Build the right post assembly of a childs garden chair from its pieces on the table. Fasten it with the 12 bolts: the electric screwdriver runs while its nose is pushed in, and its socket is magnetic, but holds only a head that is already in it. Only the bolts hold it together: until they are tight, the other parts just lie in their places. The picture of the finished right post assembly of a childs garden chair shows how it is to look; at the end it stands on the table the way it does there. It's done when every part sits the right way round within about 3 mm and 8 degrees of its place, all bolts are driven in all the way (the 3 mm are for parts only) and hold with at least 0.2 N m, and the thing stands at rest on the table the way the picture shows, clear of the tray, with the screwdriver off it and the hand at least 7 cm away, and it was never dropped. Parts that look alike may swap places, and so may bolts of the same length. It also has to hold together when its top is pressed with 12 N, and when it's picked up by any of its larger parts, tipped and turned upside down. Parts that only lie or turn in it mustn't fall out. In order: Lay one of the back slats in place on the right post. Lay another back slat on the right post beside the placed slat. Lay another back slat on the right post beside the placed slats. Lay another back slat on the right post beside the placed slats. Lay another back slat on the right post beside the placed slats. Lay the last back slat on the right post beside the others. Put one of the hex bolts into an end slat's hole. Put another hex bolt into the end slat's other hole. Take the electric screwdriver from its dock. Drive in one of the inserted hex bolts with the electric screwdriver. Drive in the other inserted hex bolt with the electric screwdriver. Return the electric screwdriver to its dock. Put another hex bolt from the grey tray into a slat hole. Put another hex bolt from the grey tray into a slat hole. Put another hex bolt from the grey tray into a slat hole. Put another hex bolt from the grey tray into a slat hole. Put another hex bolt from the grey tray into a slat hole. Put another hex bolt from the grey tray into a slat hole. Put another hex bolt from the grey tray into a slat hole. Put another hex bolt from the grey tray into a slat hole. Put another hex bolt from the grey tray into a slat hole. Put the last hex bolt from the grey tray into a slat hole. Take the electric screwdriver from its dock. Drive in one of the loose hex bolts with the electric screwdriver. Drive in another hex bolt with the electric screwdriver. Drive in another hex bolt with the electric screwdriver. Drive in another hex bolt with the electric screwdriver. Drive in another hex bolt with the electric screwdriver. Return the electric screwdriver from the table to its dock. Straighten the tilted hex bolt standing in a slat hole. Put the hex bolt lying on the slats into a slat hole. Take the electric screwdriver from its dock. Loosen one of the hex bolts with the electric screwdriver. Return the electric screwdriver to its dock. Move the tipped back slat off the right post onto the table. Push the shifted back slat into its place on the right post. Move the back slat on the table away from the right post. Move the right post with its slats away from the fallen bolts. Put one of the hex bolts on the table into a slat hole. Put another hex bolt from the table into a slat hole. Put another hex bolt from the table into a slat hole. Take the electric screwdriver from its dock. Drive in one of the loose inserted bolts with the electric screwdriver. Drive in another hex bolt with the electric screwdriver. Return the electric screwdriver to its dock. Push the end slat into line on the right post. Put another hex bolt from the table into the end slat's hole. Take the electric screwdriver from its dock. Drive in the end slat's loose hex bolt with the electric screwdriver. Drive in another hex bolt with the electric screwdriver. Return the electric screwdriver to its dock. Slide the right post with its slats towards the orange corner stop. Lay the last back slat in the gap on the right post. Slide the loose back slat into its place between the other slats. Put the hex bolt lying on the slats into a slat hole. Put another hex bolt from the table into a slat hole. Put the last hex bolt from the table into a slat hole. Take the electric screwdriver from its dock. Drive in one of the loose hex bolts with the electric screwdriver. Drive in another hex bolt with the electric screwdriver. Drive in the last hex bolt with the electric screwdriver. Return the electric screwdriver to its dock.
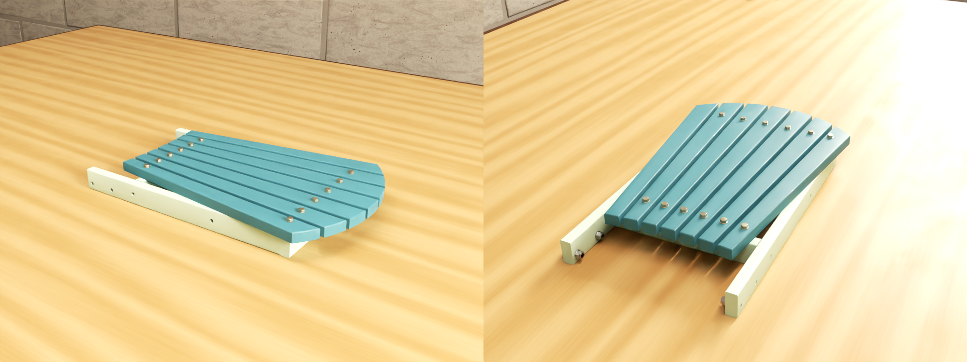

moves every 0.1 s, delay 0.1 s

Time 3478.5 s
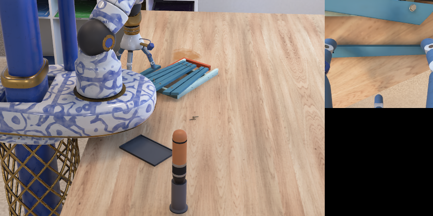C529 R472716723501600500407501462142t500418647i571541647m429541646e492592671

R494466503
R493468504
R493471504
R494475503
R495478502
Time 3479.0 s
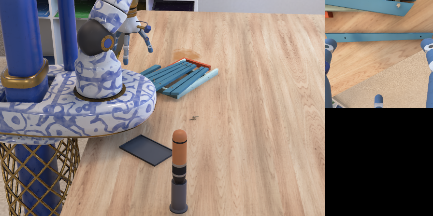C529 R469699724501600500407501462142t500418647i571541647m429541646e489585664

R496482502
R496485503
R497491501
R499496500
R500499500
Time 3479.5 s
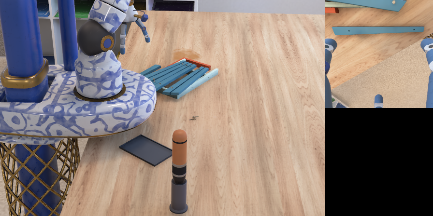C529 R467692725501600500407501462142t500418647i571541647m429541646e488582662

hold
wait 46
R501500499t500505500i495498500m505498500
R503500498
R504500497t500509500i492496500m508496500
R505500496t500509500i496498500m504497500
